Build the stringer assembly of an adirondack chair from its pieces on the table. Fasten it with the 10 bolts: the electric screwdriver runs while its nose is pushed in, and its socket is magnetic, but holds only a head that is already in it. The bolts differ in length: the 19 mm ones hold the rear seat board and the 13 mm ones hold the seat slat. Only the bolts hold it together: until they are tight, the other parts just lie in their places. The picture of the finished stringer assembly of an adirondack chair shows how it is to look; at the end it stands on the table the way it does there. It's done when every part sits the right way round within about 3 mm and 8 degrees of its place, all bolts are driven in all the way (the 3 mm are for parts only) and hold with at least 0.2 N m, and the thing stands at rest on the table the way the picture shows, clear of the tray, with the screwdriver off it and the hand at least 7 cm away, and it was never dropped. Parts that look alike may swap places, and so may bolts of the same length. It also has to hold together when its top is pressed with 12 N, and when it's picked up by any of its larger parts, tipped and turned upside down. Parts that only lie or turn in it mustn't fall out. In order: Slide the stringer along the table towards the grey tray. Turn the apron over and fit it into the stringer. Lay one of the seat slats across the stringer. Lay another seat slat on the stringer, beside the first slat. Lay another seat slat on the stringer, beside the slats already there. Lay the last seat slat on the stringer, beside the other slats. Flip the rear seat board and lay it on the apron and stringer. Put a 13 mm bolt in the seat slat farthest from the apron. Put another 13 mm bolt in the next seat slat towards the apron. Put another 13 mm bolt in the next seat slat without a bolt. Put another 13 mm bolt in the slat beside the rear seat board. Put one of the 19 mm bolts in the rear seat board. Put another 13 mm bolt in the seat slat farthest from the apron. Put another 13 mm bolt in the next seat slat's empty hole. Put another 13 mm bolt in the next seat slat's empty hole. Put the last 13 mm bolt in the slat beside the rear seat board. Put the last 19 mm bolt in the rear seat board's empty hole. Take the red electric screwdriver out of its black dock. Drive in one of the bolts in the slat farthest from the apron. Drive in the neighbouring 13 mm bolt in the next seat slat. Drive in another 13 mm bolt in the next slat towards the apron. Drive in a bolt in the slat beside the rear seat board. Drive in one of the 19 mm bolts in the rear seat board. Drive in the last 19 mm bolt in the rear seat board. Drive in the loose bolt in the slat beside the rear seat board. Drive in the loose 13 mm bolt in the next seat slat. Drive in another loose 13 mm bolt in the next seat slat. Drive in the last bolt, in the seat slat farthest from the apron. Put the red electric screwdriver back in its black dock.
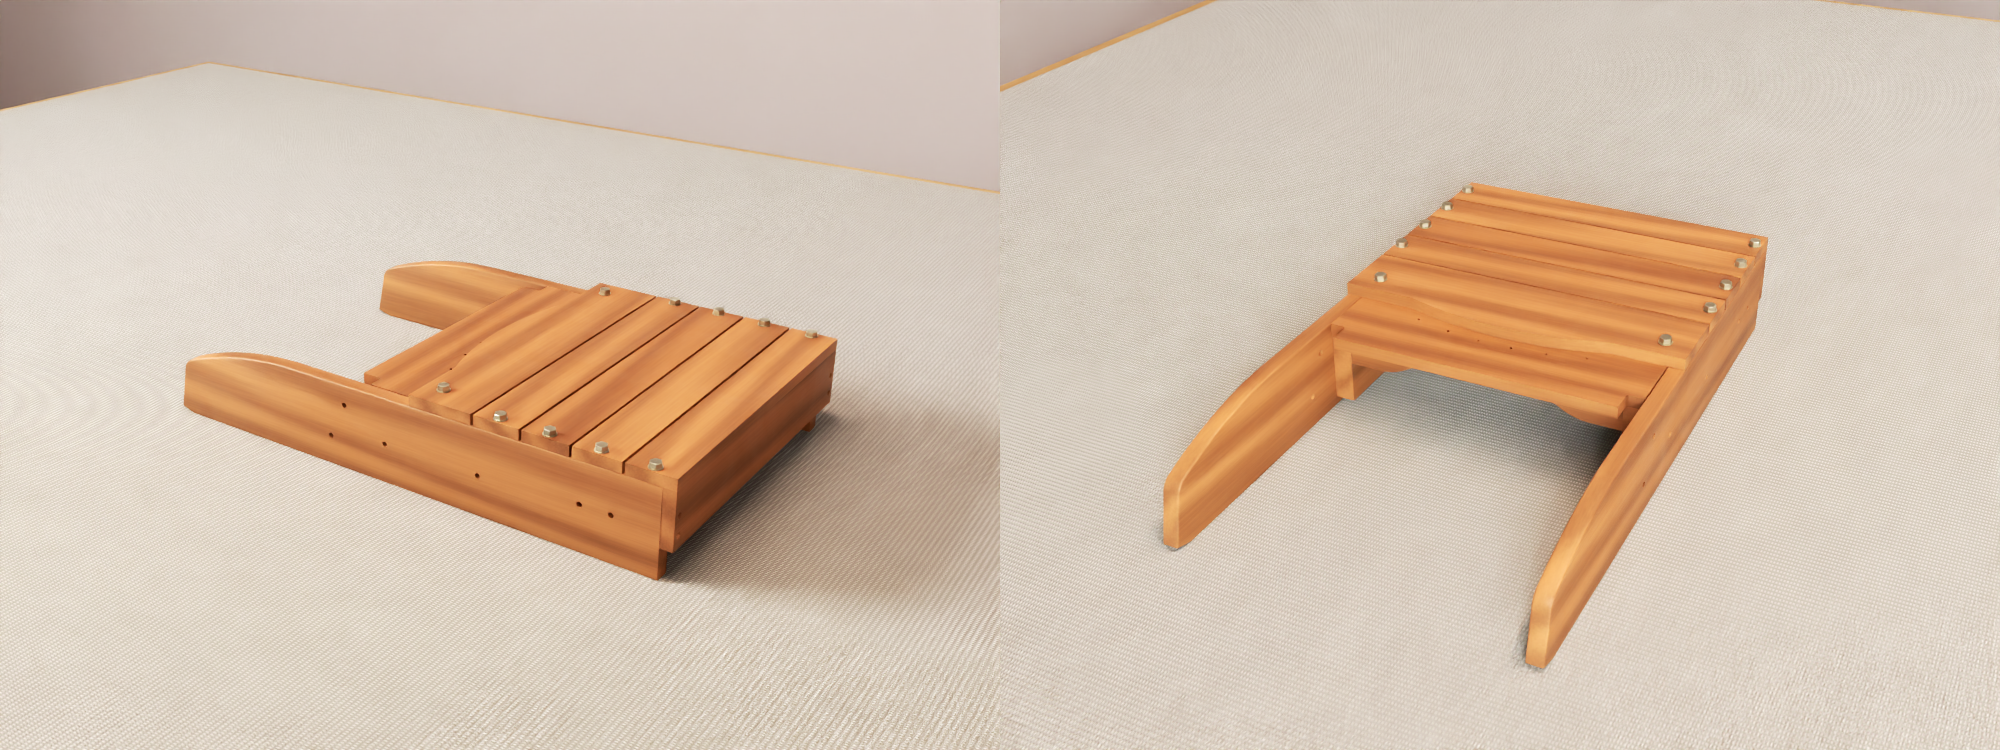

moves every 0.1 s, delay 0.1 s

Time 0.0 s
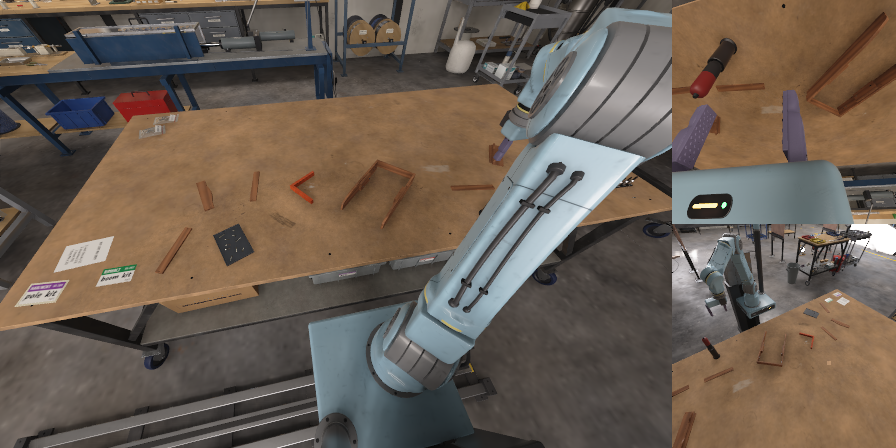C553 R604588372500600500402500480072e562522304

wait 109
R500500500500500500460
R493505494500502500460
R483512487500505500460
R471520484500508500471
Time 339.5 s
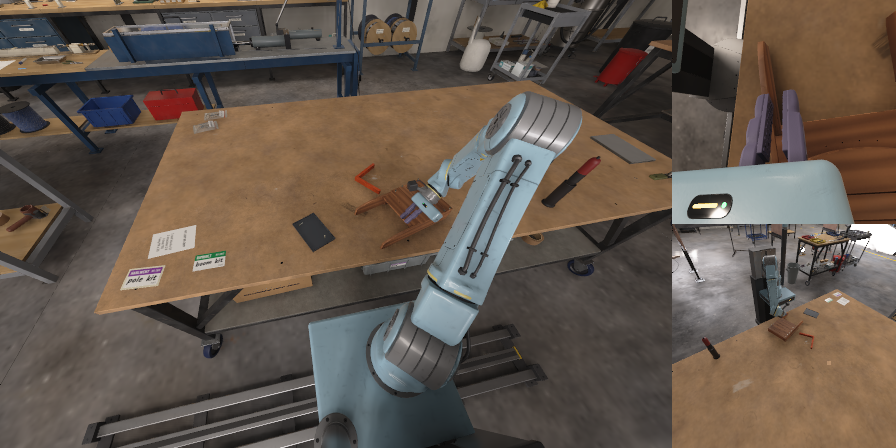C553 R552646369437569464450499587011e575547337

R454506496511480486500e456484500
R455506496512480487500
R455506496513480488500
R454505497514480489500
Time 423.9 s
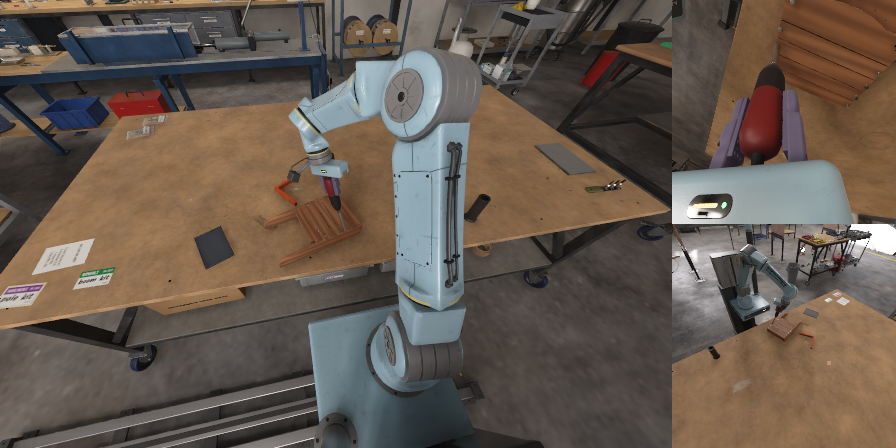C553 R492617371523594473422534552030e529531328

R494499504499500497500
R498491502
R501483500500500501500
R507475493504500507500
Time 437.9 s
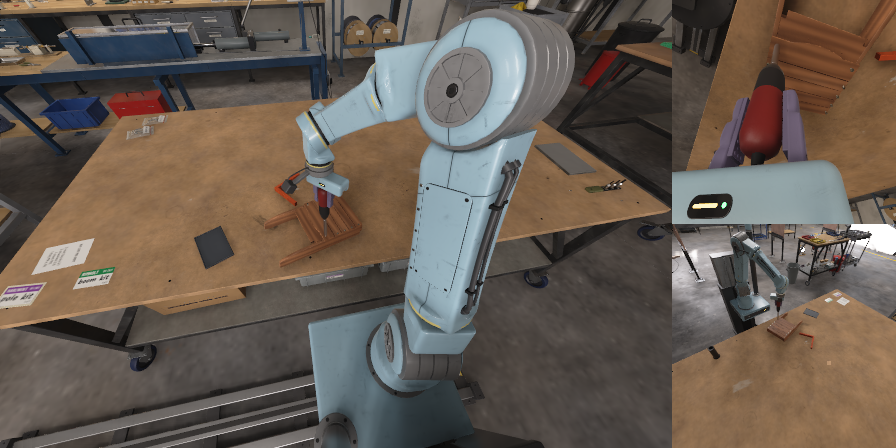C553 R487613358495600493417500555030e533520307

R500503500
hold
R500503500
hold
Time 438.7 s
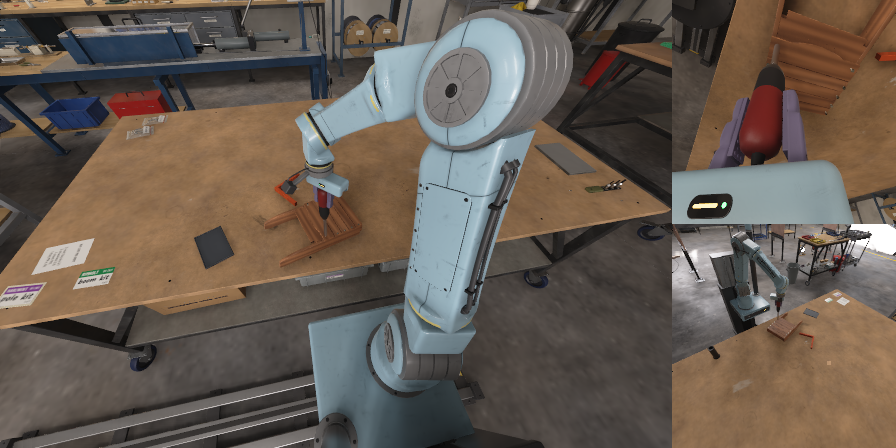C553 R487613358495600493417500555030e533520307

hold
hold
hold
hold
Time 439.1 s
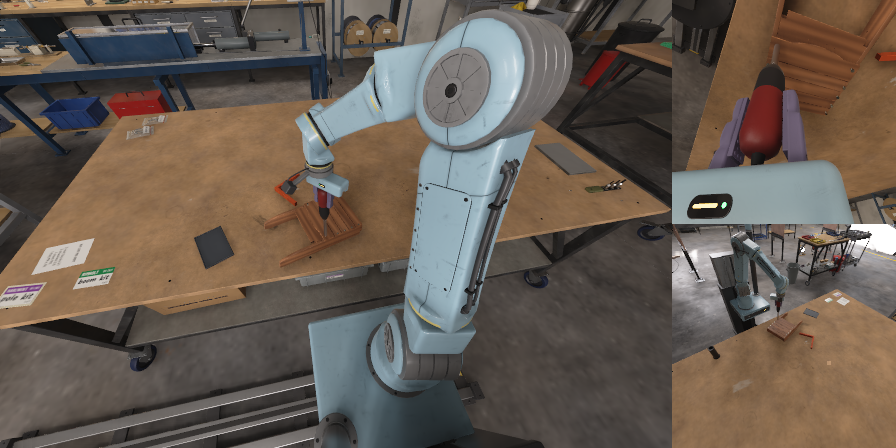C553 R487613358495600493417500555030e533520307

hold
hold
R500503500
hold
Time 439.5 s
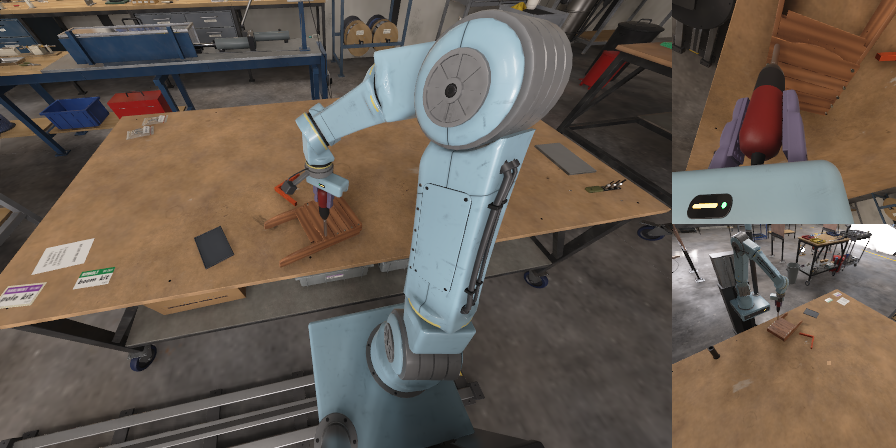C553 R487613358495600493417500555030e533520307

hold
R500503500
hold
R500503500
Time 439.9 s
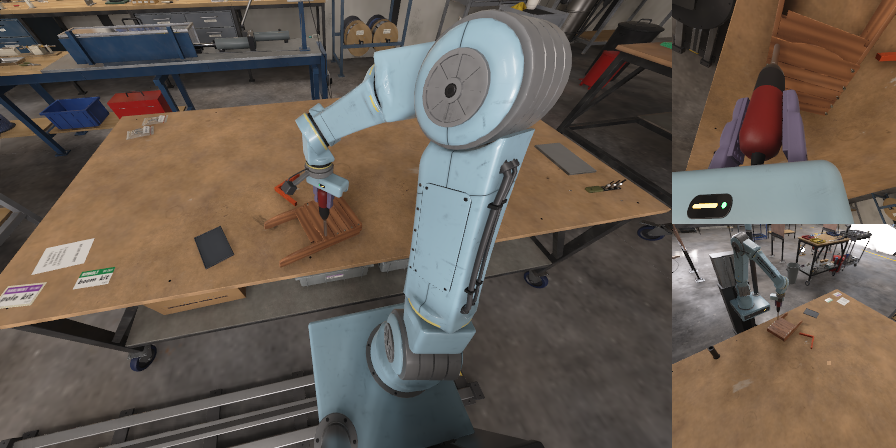C553 R487613358495600493417500555030e533520308

hold
hold
hold
R500503500
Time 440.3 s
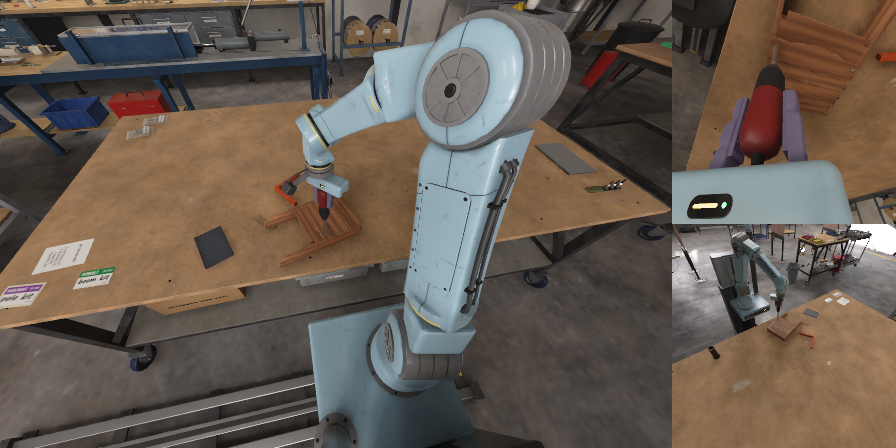C553 R487613358495600493417500555030e533520308

hold
R500503500
R500503500
hold
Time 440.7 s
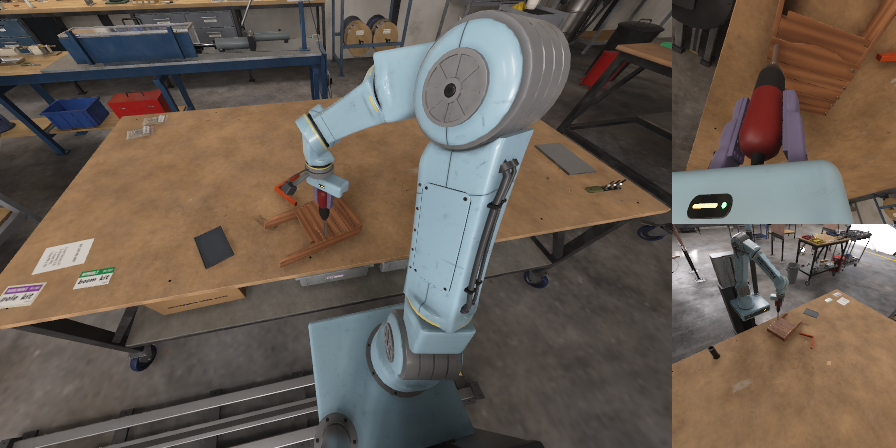C553 R487614358495600493417500555030e533520308

R500504500
hold
hold
hold
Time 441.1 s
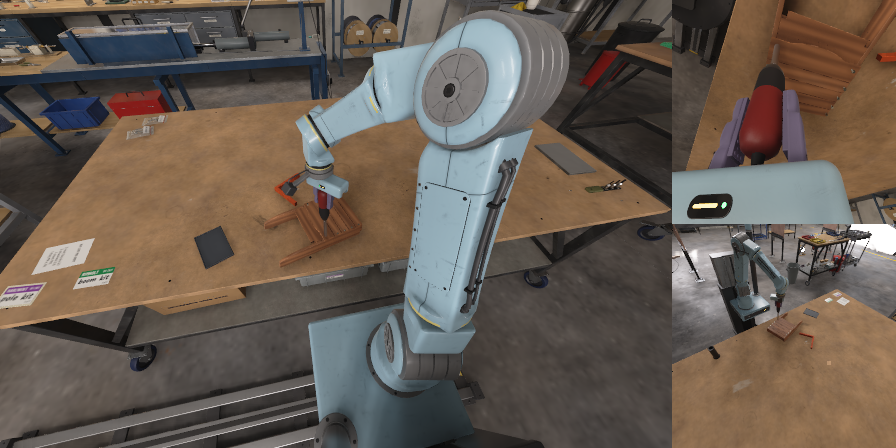C553 R487614358495600493417500555030e533521308

hold
hold
R500503500
hold
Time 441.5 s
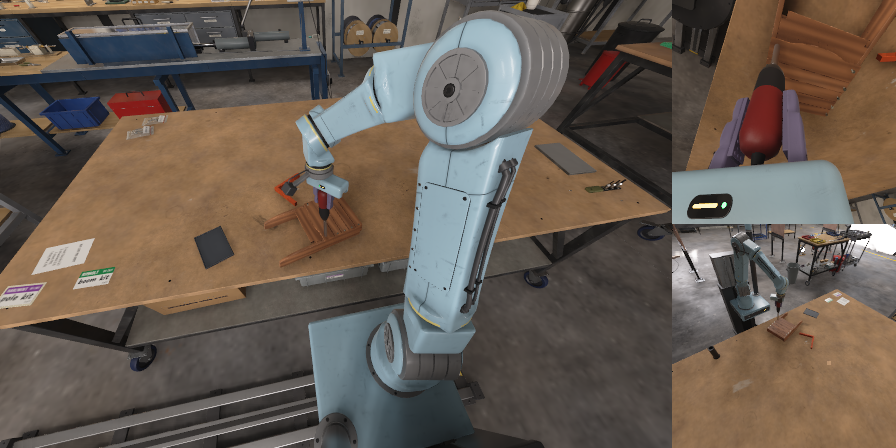C553 R487614358495600493417500555030e533521308

hold
R500503500
R500504500
hold
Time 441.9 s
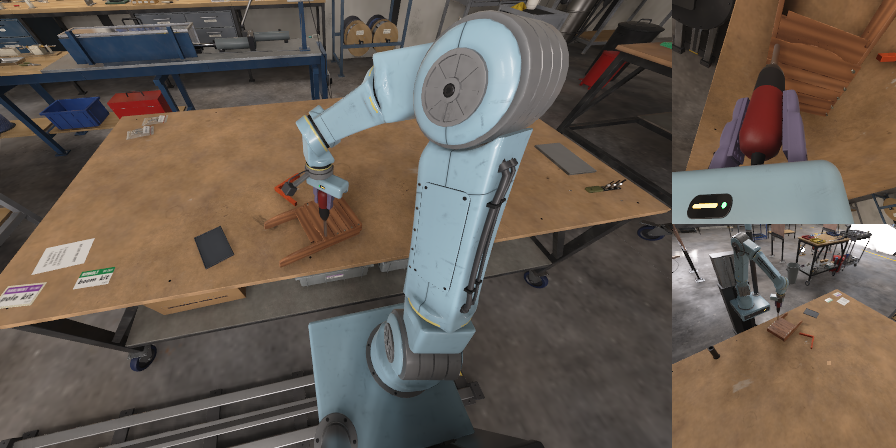C553 R487614358495600493417500555030e533521308

hold
hold
R501504500
hold
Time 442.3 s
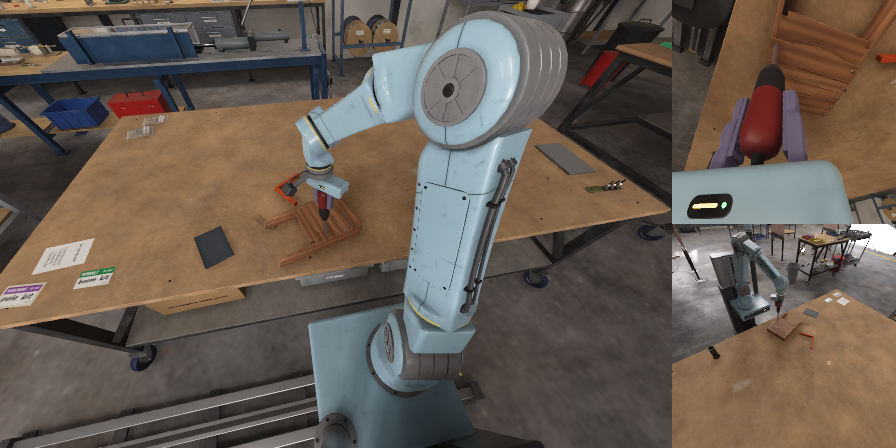C553 R487615358495600493416500554030e533521308

hold
hold
hold
hold
R500504500
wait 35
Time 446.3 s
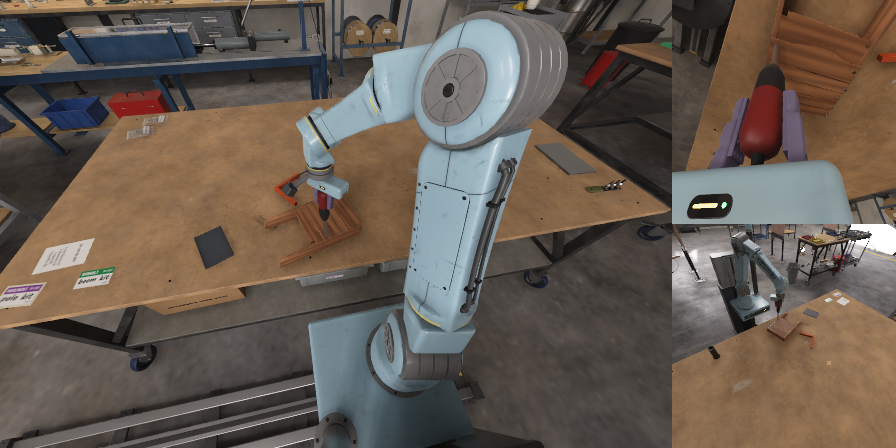C553 R487615358495600493417500555030e533521308

hold
hold
hold
hold
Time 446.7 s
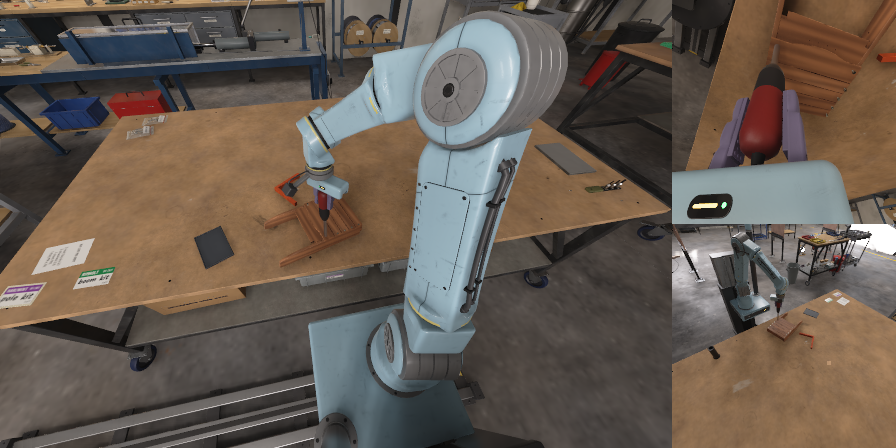C553 R487615358495600493417500555030e533521308

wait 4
R501501500
R500498500
R498498502499500498500
R494500504497500496500
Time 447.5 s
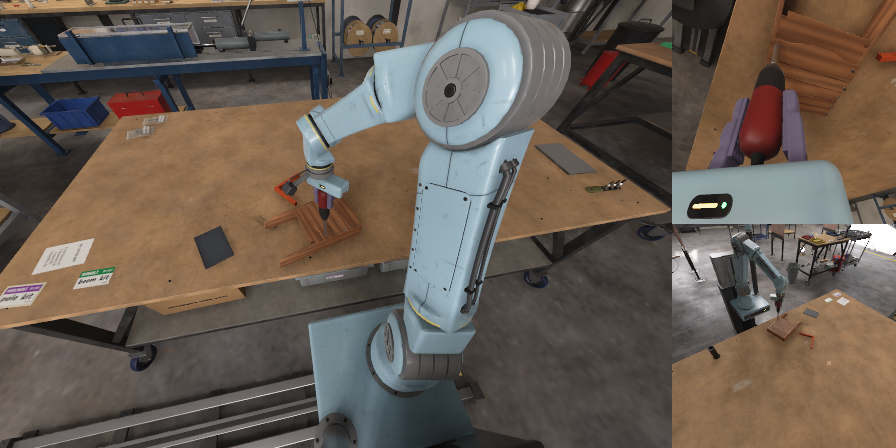C552 R487614358495600493417500555030e533520308

R489501508495500493500
R484502510493501490500e486516532
R482504512492501489500
R483506512492500489500
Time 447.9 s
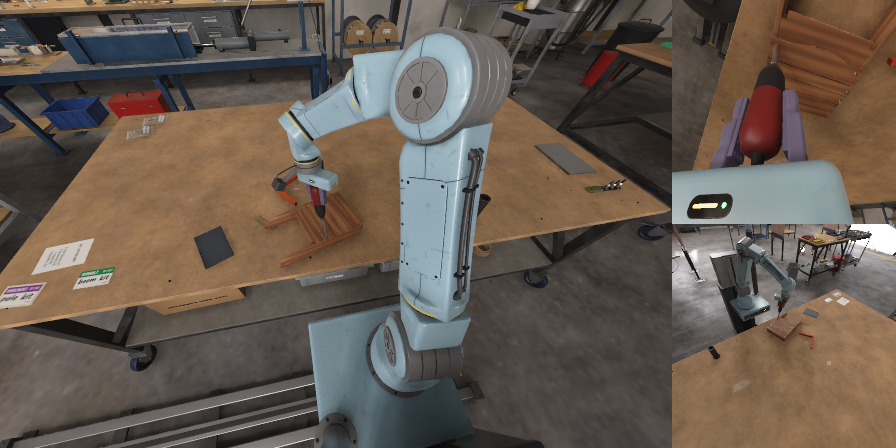C553 R483614361507599485418514555030e529525317

R484506510493500490500
R485506509494500491500
R489504507496500493500
R493501505497500495500
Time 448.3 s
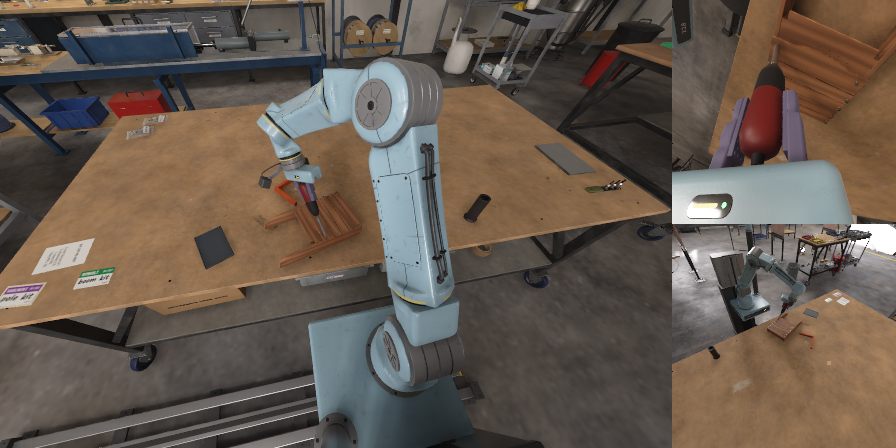C553 R476617365523594474422534552030e519534329

R497493502
R499485502
R499481512503500504500
R498482526506500509500
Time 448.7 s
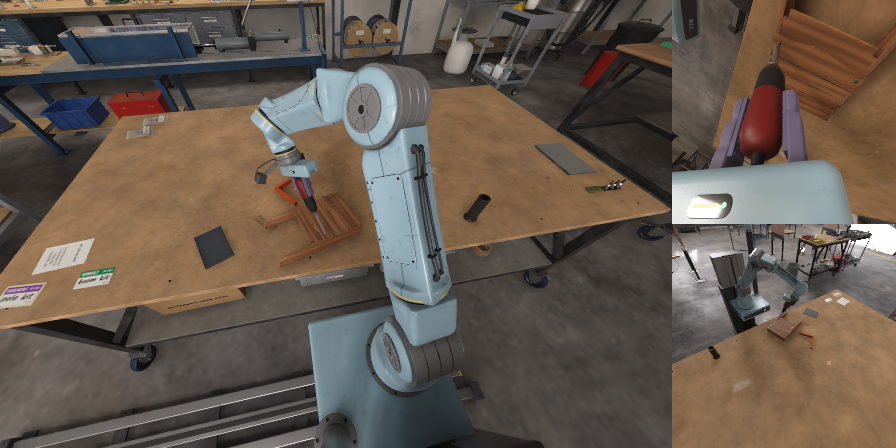C552 R474614368526592472423537552030e516536331

R498484538509500514500
R497486545511500516500
R496487548511500516500
R496489543510500515500
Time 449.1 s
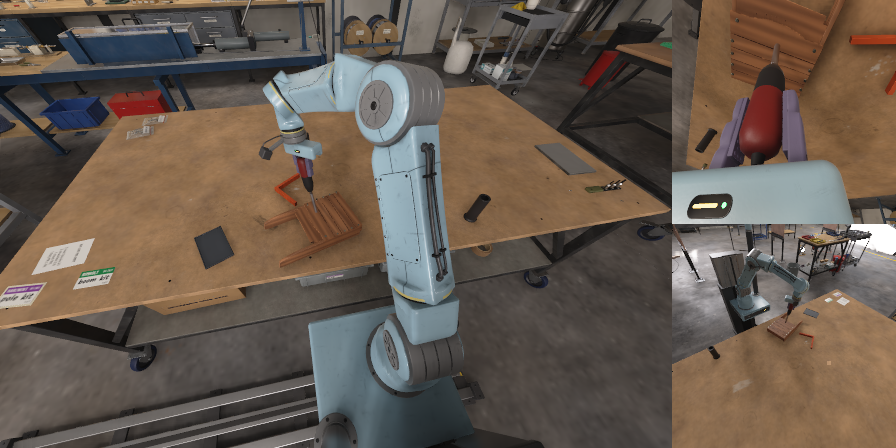C553 R473607385506599485418513555030e521536332

R497499526506500509500e511506510
R499509509
R499509500
hold
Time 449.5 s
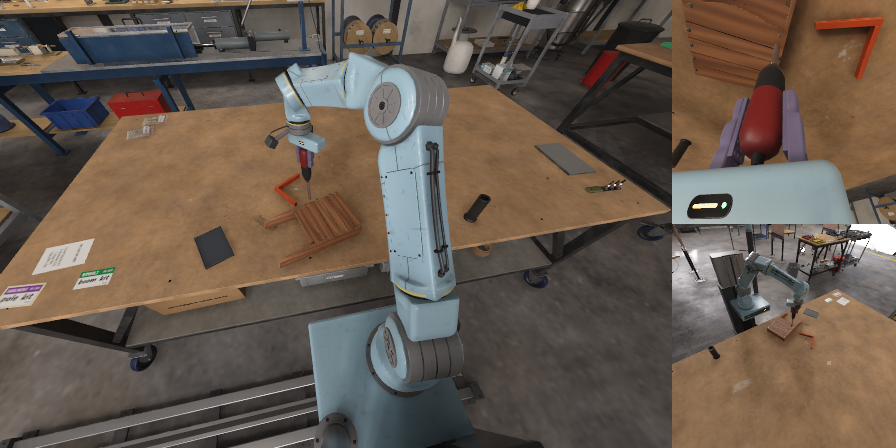C553 R472608394495600492417500556030e525539336

hold
hold
hold
hold
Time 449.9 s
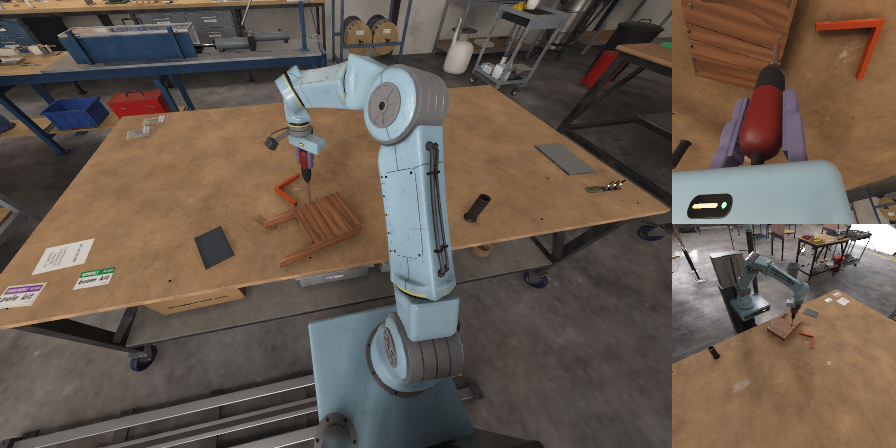C553 R472608394495600492417500556030e525539336

hold
R498502499
R493505497
R492506497
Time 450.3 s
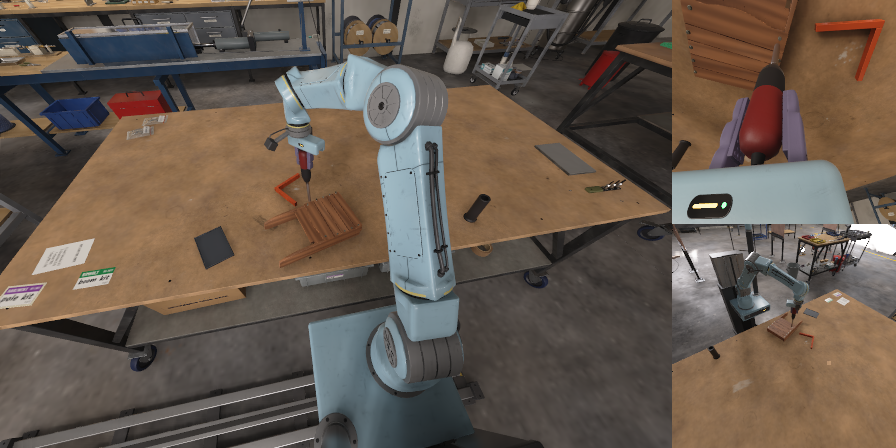C553 R471609394495600492417500556030e524539336

R496504498
R500503500
R501502500
R500502500
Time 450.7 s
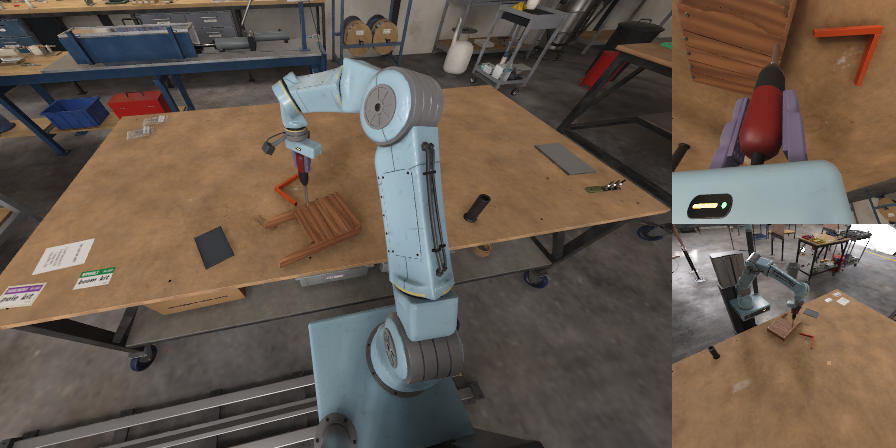C553 R469611393495600492417500556030e523540337

R500501500
R500501500
R500501499
hold
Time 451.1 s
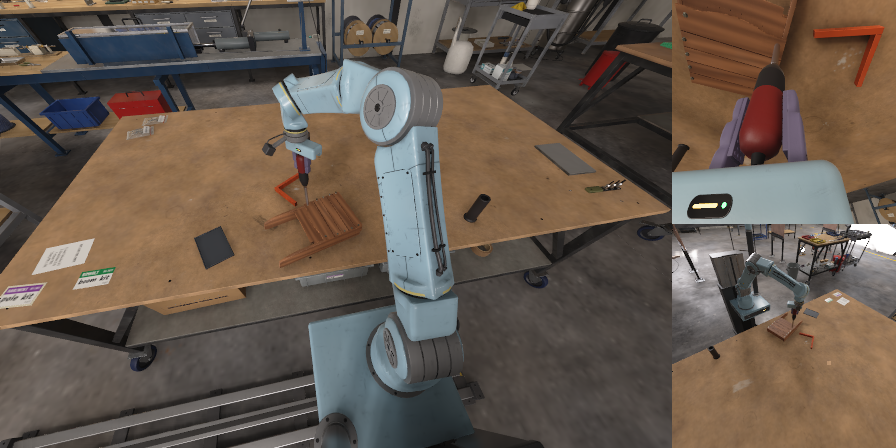C553 R469612393495600492417500556030e523540337

R501501500
hold
R500502500
R500503500500500500500
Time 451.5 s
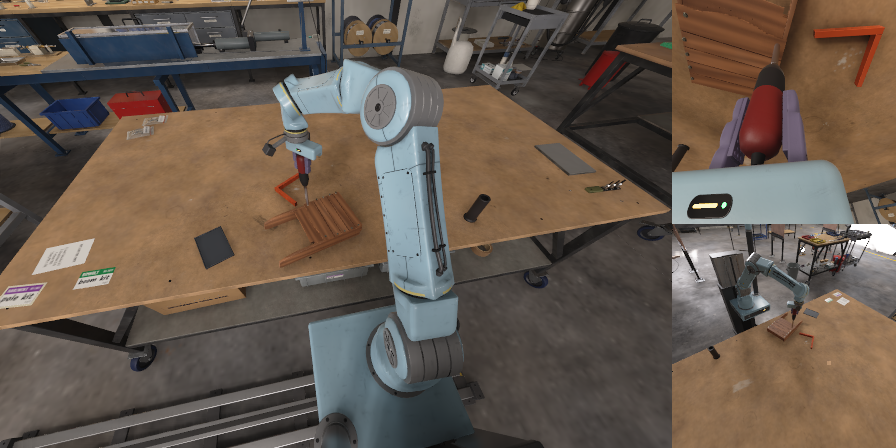C553 R469612393495600492417500556030e523540337

hold
hold
R500502500500500500500
hold
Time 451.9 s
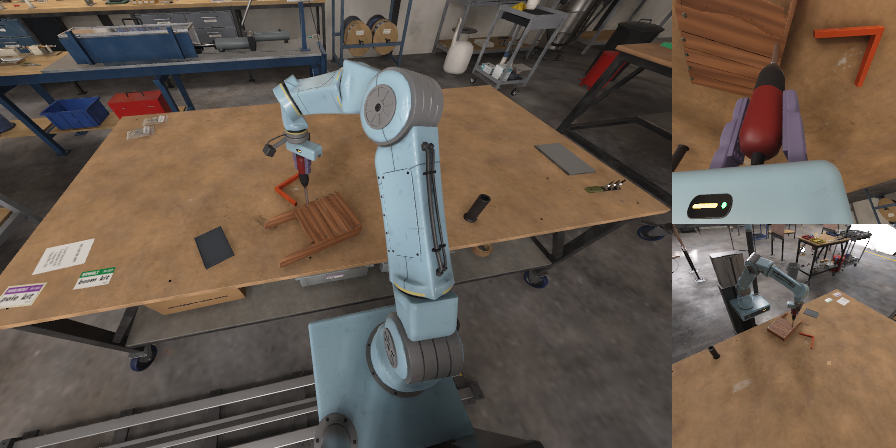C553 R469613393495600492417500556030e523540337

hold
hold
R500502500
hold
